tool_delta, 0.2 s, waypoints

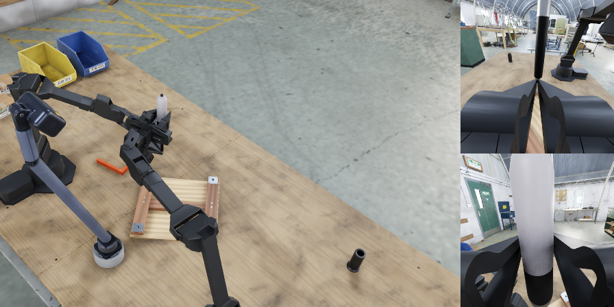R -119 893 1104, 43 -2 90, 90 0 -43, 32. L -133 1058 1095, 75 23 -62, -63 -1 -77, 1. Camera 1339, 7 69 72, 99 -10 0

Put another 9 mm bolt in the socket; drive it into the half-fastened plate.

R500499500508500500489 L500499500493499503499
